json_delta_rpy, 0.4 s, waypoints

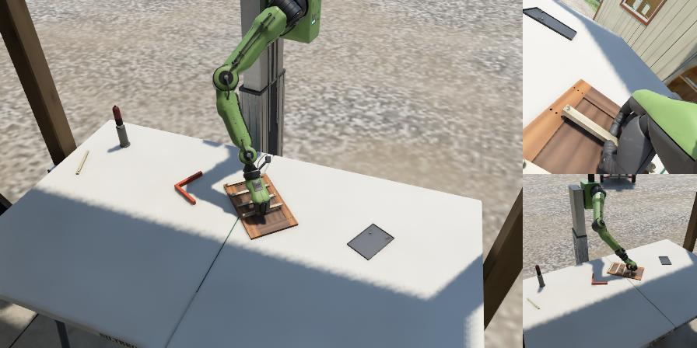R 217 -617 18, 3 -5 -100, 77 -64 6, 1, tips 18 35 106, 19 56 108, 7 44 64, -10 42 57. Base. Camera 778 -1634 1197, -37 67 -65, 88 48 -1

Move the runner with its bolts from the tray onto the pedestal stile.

{"arm": {"position": {"x": 0.5, "y": 1.3, "z": -8.0}, "rotation": {"roll": -0.3, "pitch": -0.1, "yaw": 0.0}, "grip": 0.00, "thumb": {"thumb_x": 0.7, "thumb_y": 3.0, "thumb_z": -1.5}, "index": {"index_x": 1.2, "index_y": -4.7, "index_z": -2.6}, "ring": {"ring_x": 0.0, "ring_y": -0.8, "ring_z": 0.6}}, "base": {"forward": -0.1, "left": 0.0, "turn_left": 0.0}}
